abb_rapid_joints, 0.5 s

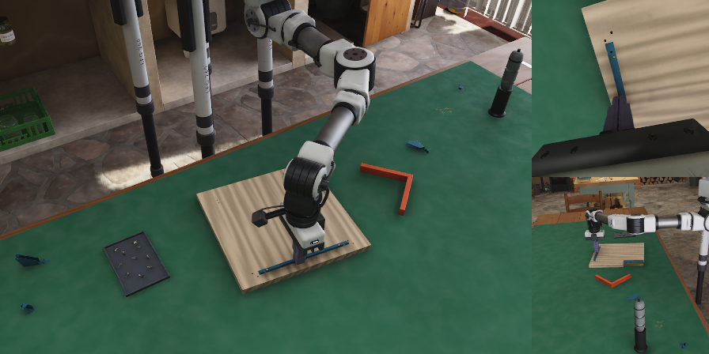R joints 17 92 95 65 87 86 40, 661 -487 33, 0 0 -100, -85 53 0, 0. Torso joints 550. Base. Camera 1009 -1105 896, -43 61 -67, 82 58 0
MoveAbsJ [16.7,91.6,94.8,65.1,86.6,86.1,40.0], vmax, fine, tool0;
g_MoveTo 0.2;
Set_torso [549.6];
Set_base [0.0,0.0,0.0];

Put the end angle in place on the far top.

MoveAbsJ [16.6,91.5,94.8,65.2,86.6,85.9,40.0], vmax, fine, tool0;
g_MoveTo 9.2;
Set_base [0.1,0.2,0.0];
